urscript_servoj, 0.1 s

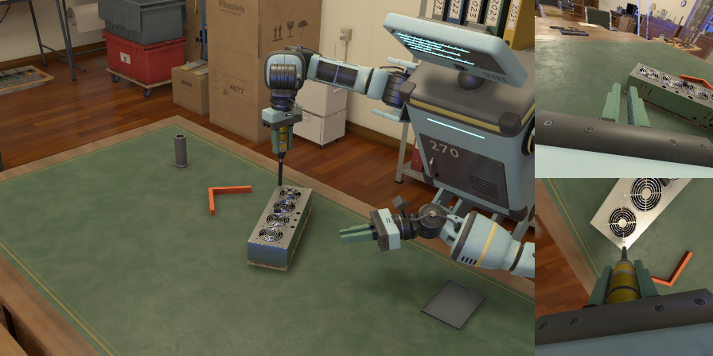R joints 140 67 -94 108 -78 98 -43, 475 -361 195, 1 3 -100, 100 -9 1, 32. L joints 83 29 -69 110 -1 -37 -122, 595 -23 116, 75 -63 -18, -64 -76 0, 12. Torso joints 329. Base. Camera 1561 674 918, -62 -62 -48, -72 70 2
servoj([2.4442, 1.1674, -1.6441, 1.8825, -1.3695, 1.7077, -0.7516]) # right
rq_move(180) # right
servoj([1.4405, 0.5101, -1.2082, 1.9231, -0.0094, -0.6520, -2.1339]) # left
rq_move(227) # left
set_torso([0.329])
set_base([0.000, 0.000, 0.0000])

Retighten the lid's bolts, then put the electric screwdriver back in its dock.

servoj([2.4452, 1.1666, -1.6418, 1.8798, -1.3652, 1.7113, -0.7519]) # right
rq_move(254) # right
